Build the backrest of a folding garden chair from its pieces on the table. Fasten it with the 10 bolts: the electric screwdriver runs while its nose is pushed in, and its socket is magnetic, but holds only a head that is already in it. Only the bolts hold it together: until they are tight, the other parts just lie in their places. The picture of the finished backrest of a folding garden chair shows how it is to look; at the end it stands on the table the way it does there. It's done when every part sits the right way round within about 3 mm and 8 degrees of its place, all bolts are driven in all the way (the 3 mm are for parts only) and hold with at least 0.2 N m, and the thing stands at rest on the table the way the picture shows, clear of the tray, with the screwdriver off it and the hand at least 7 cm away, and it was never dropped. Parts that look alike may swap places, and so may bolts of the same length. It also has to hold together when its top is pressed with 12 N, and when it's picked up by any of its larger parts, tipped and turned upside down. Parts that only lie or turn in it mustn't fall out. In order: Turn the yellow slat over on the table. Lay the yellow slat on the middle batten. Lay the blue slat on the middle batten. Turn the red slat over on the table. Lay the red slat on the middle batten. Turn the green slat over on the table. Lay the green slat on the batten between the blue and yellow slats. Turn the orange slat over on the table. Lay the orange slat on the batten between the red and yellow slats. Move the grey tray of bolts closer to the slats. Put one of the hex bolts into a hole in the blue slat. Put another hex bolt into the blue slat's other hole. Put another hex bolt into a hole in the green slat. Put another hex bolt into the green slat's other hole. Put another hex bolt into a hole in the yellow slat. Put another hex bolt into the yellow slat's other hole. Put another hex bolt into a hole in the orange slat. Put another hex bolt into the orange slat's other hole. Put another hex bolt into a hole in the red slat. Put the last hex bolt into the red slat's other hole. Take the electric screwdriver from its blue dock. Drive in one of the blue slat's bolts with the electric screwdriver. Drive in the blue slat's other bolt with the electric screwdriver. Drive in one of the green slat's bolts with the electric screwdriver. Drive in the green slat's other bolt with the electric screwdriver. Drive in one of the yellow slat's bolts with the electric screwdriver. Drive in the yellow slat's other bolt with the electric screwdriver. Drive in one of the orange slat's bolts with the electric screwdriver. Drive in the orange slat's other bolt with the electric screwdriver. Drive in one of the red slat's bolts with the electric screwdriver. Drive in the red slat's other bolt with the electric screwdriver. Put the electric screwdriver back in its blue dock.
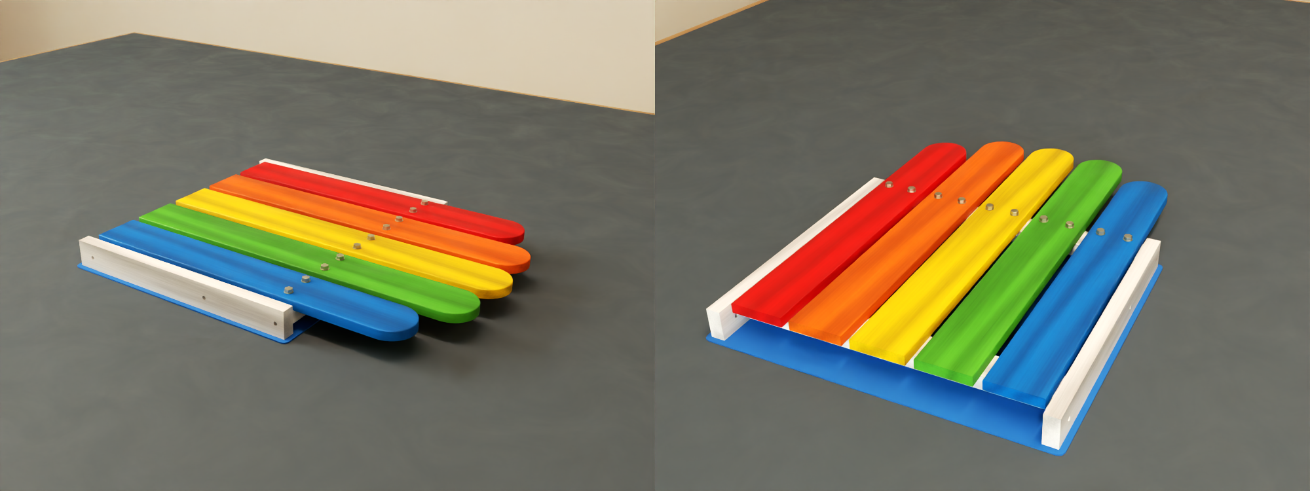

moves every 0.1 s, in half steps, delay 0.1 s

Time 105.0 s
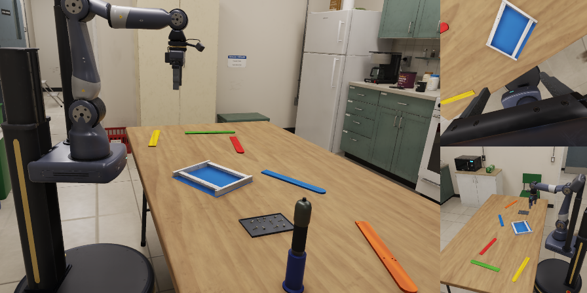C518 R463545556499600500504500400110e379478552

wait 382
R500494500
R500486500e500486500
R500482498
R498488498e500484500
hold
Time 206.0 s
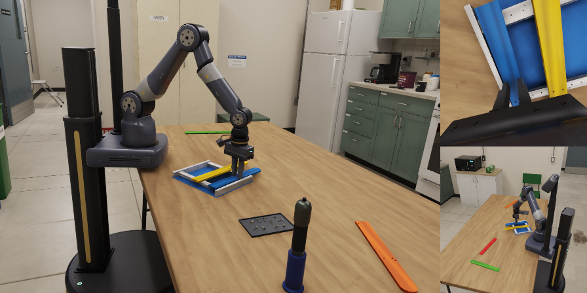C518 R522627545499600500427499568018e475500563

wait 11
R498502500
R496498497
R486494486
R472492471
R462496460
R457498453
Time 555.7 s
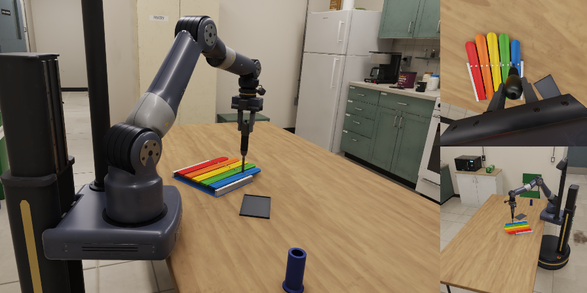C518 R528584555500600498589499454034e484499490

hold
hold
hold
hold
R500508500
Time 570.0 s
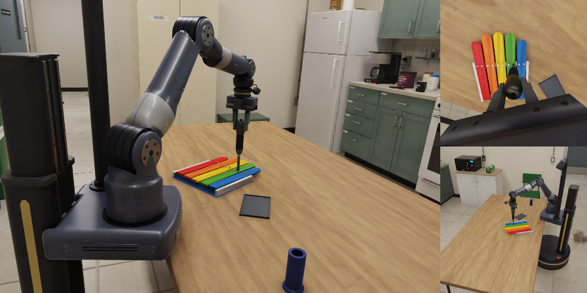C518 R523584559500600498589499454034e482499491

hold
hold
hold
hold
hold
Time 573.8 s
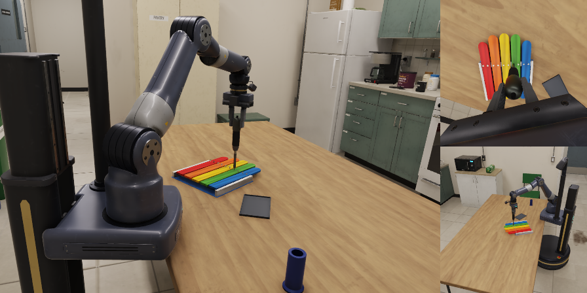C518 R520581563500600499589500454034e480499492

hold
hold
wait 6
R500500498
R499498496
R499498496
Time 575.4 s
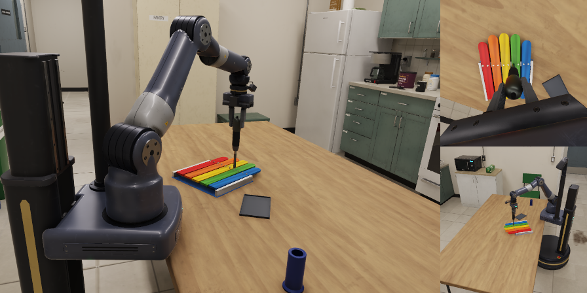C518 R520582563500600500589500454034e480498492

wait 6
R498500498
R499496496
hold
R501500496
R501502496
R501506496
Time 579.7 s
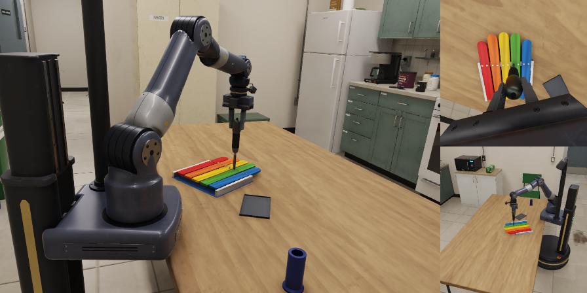C518 R520583562500600500589500454034e480499492

hold
hold
hold
R501508496
hold
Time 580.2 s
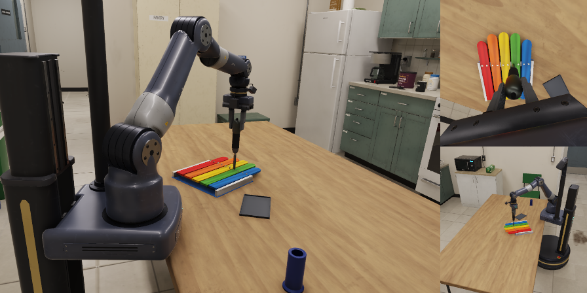C518 R520584562500600500589500454034e480499492

hold
hold
hold
R500508498
hold
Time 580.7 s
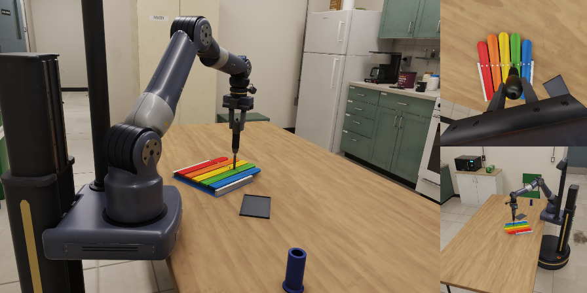C518 R520584562500600500589500454034e480499492

hold
hold
hold
hold
R500508498
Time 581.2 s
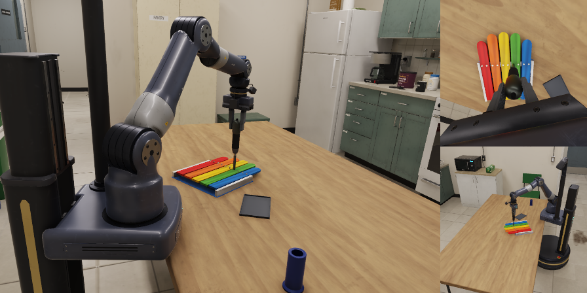C518 R520584562500600500589500454034e480499492

hold
hold
hold
hold
R501508496
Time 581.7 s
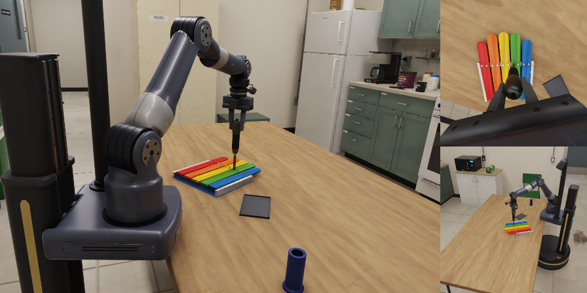C518 R520584562500600500589500454034e480499492

hold
hold
hold
hold
hold
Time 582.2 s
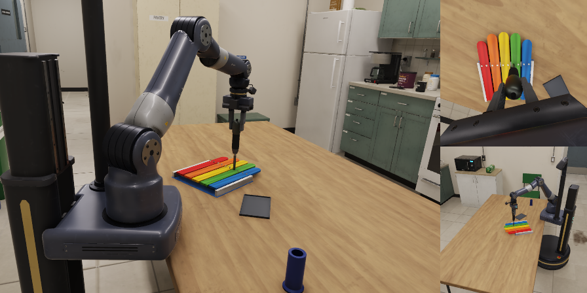C518 R520584562500600500589500455034e480499492

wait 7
R500502498
R500496498
R498486500
R496478501
R489474508
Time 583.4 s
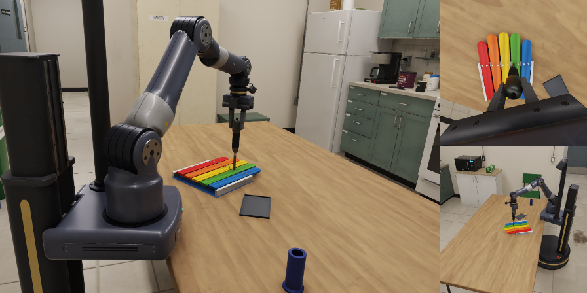C518 R520583562500600499589500454034e480499492

R479482517
R479496517
R484500510
R493500503
R498502500
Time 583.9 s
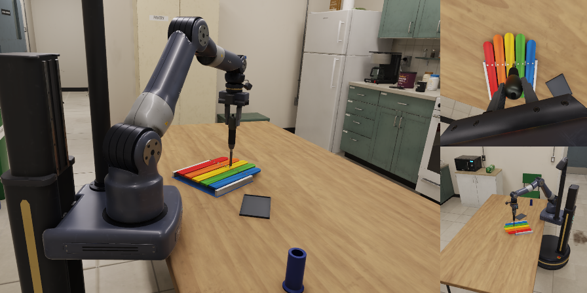C518 R516581566500600499589499454034e478499494

R498504498
R498504498
R498504498
R498506498
R500506498
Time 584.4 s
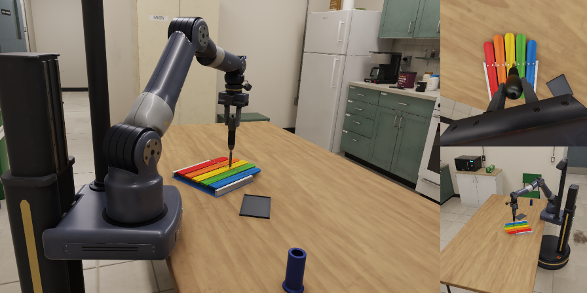C518 R515582566500600500589499454034e478499494

R500506498
hold
hold
hold
hold
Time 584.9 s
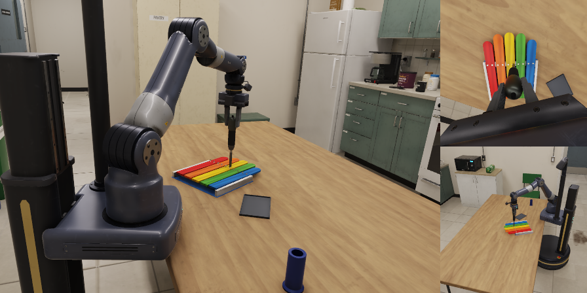C518 R516582566500600499589499454034e478499494

hold
hold
R500502500
R502498500
R500498500
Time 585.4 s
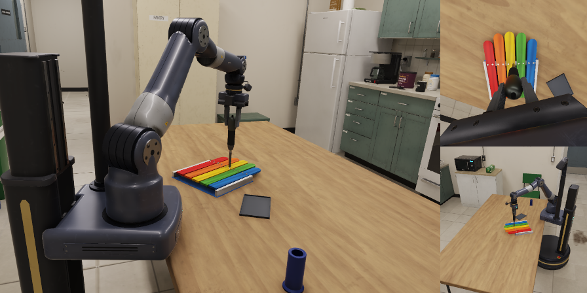C518 R515582566500600499589500454034e478500494

hold
R498502500
R500506500
R500508498
hold
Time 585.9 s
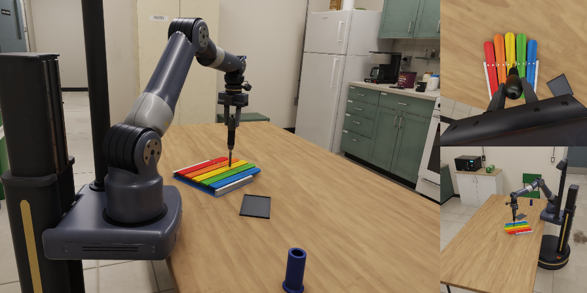C518 R515582566500600499589500454034e478500494

hold
hold
hold
hold
hold
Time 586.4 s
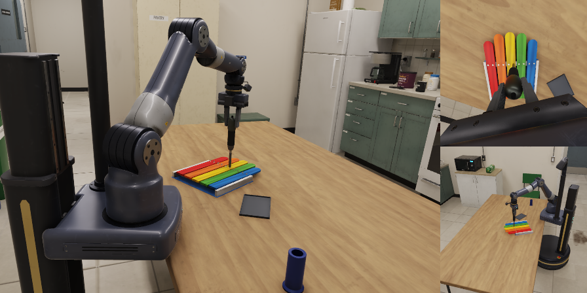C518 R515582566500600499589500454034e478500494

hold
R500504498
R500506498
hold
R500506498
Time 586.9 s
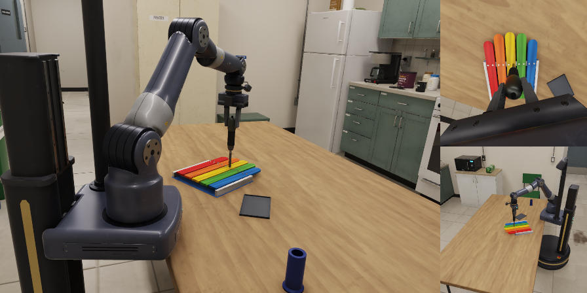C518 R515583566500600499589500454034e478500494

R500508498
hold
hold
R500508498
hold
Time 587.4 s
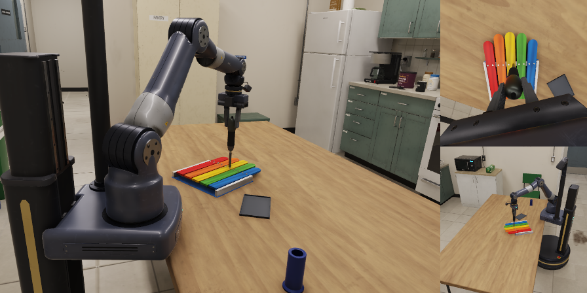C518 R515583566500600499589500454034e478500494

hold
R500508498
hold
R500508498
hold
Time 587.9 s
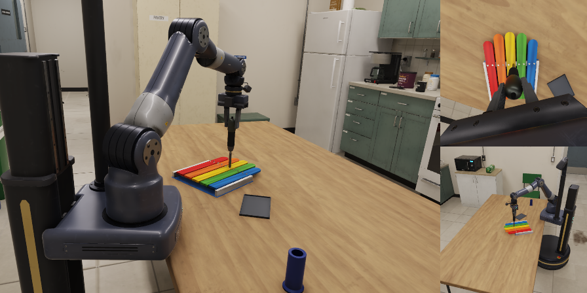C518 R515583566500600499589500454034e478500495

R500508498
hold
R500508498
hold
R500510498
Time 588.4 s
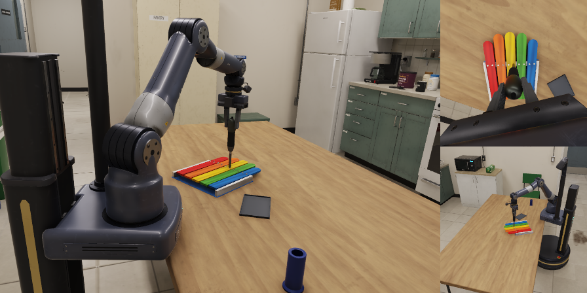C518 R515584566500600499589500454034e478500495

hold
hold
hold
hold
hold
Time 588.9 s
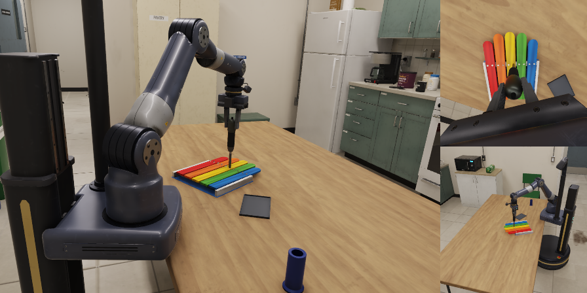C518 R515584566500600499589500454034e478500495

hold
R500508498
hold
hold
R500510498
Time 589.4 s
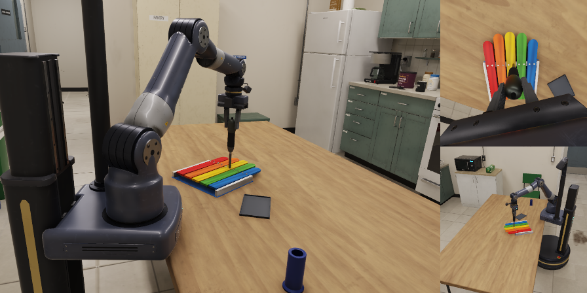C518 R515584566500600499589500454034e478500495

hold
R500508498
hold
hold
R500508498
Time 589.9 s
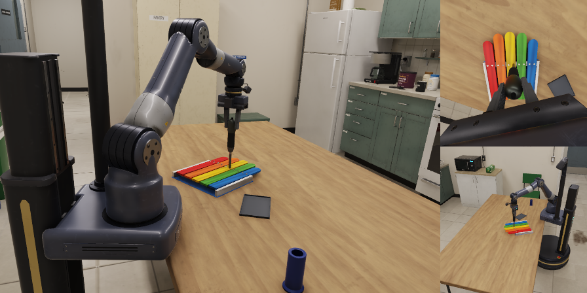C518 R515584566500600499589500454034e478500495

hold
hold
R500508498
R500510498
hold
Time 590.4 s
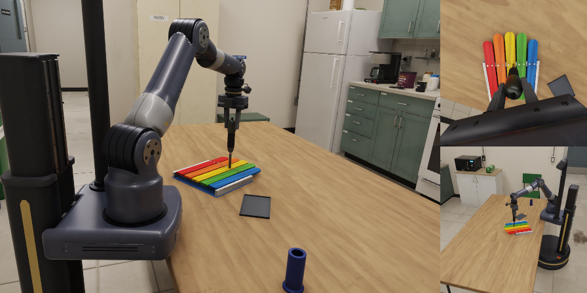C518 R515584566500600499589500454034e478500495

R500508498
hold
hold
hold
hold
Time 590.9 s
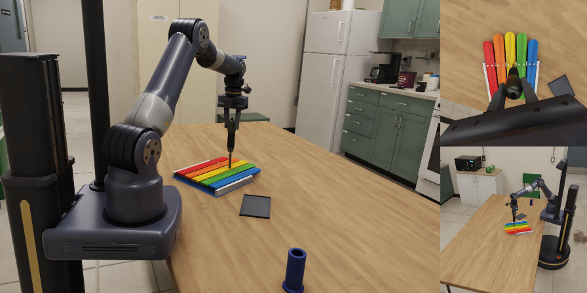C518 R515584566500600499589500454034e478500495

hold
hold
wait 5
R500506498
R500500498
R500492498
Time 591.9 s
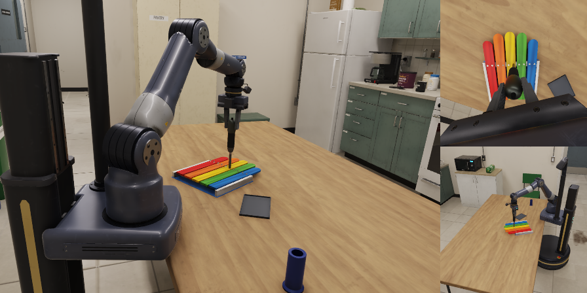C518 R515584566500600499589500454034e478500495

R498482502
R491476505
R484476512
R479488515
R486498512
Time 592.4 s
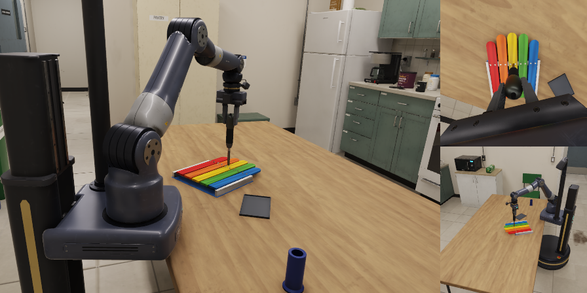C518 R513580568500600499589499454034e477499495

R493502505
R498502500
R498502498
R500502498
R498504498
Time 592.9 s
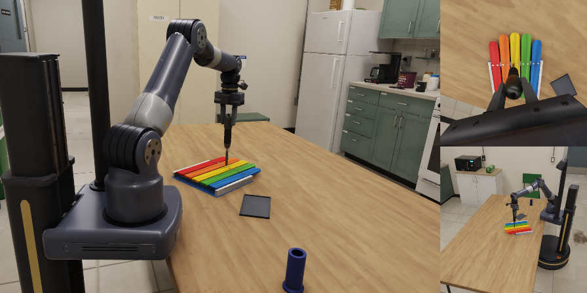C518 R512581570500600499589500454034e476500496

R500506498
R500506498
R500506498
hold
hold
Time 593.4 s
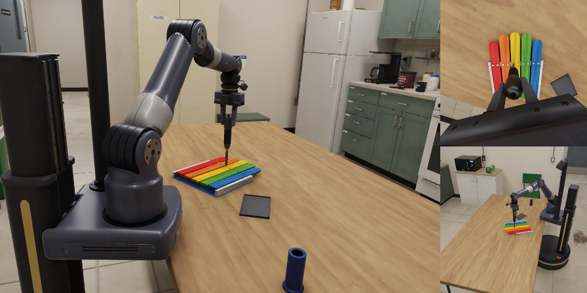C518 R512582570500600499589500454034e477501496

hold
hold
hold
hold
hold
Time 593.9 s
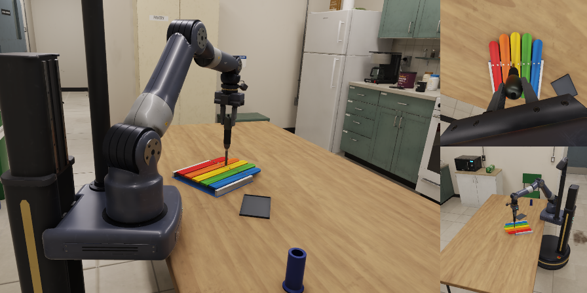C518 R512582570500600499589500454034e477501496

R498498498
hold
R498496500
R500498500
R500502500
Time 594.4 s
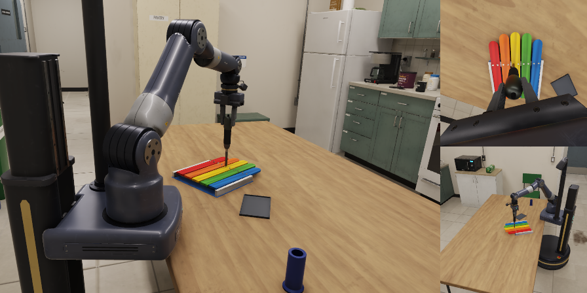C518 R511582570500600499589500454034e477501496

R500504500
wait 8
R500504498
R500506498
R500508498
hold
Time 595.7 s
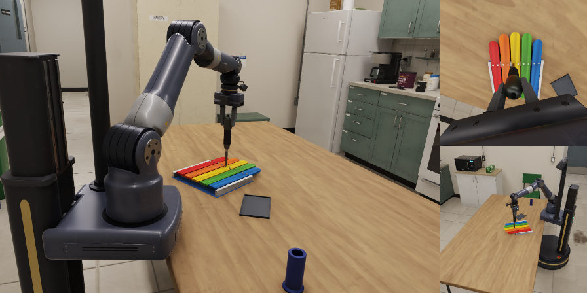C518 R511583570500600499589500454034e477501497

hold
R500506500
R500508500
hold
R498508498
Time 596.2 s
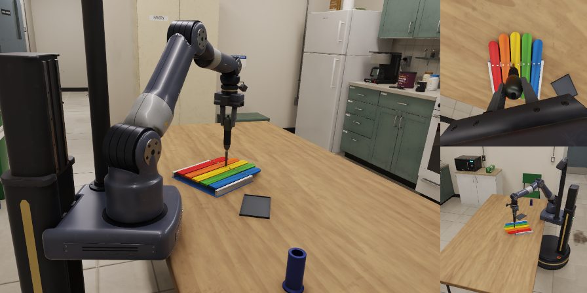C518 R511583570500600499589499454034e477501497

hold
hold
R500508498
hold
hold
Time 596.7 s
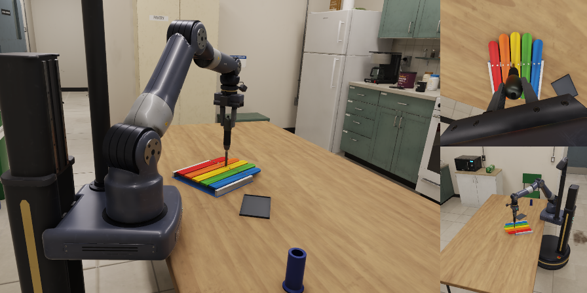C518 R511583570500600499589499454034e477501497

R500508500
hold
R500508498
R500508498
hold
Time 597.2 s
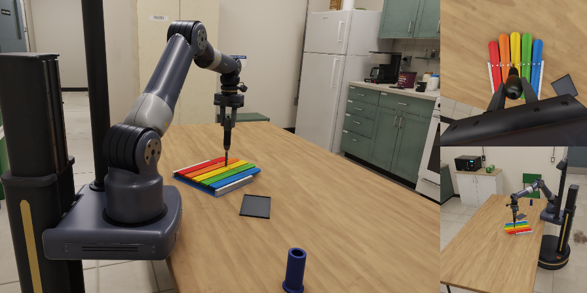C518 R511584570500600499589499454034e477501497

hold
R500510498
hold
hold
hold
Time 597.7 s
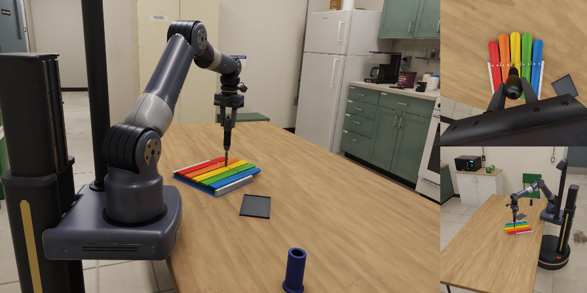C518 R511584570500600499589500454034e477501497

hold
hold
hold
hold
R498510498
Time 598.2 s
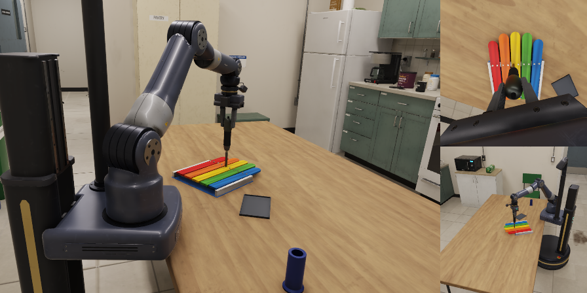C518 R511584570500600499589500454034e477501497

hold
R500508500
hold
R500508498
hold
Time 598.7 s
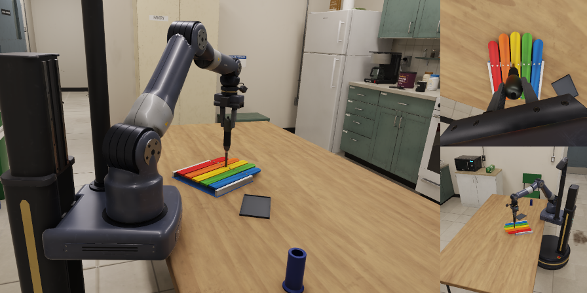C518 R511584570500600499589499454034e477502497

R500508498
hold
R500510498
hold
hold
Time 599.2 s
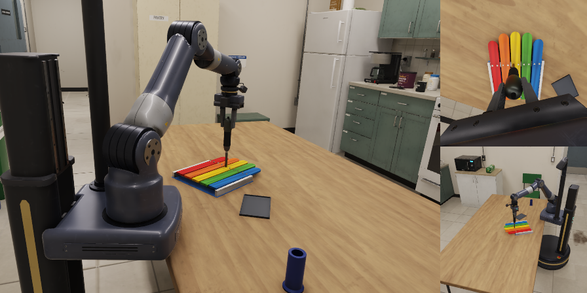C518 R511584570500600499589500454034e477502497

hold
hold
hold
hold
hold
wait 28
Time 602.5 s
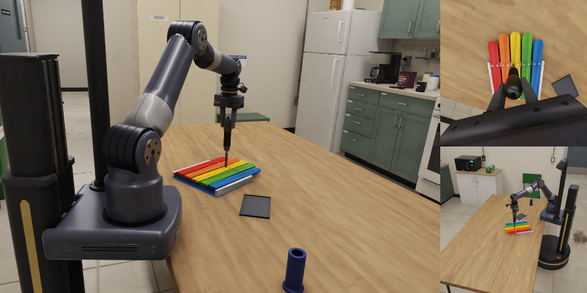C518 R511584570500600499589500454034e477501497

hold
hold
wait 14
R500506498
R500500498
R498490500
